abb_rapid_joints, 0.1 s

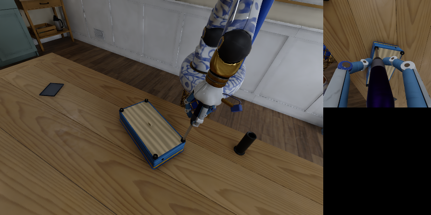R joints -27 21 -12 118 -5 39 63, 462 87 200, 9 -11 -99, 73 -66 15, 24, tips 0 -21 145, 20 11 145, -14 9 143. Torso joints 563. Base. Camera 854 129 577, -67 -30 -68, -48 87 9
MoveAbsJ [-27.3,20.9,-12.1,117.7,-5.4,38.5,62.6], vmax, fine, tool0;
g_MoveTo 24.1;
Set_thumb [0.0,-20.5,144.5];
Set_index [19.8,11.3,145.1];
Set_middle [-14.4,8.7,143.3];
Set_torso [562.5];
Set_base [0.0,0.0,0.0];

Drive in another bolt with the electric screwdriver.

MoveAbsJ [-25.7,21.4,-11.5,117.1,-4.1,39.0,60.7], vmax, fine, tool0;
g_MoveTo 9.2;
Set_thumb [0.0,-4.2,136.5];
Set_index [-6.2,-5.7,127.2];
Set_middle [4.4,0.5,132.3];
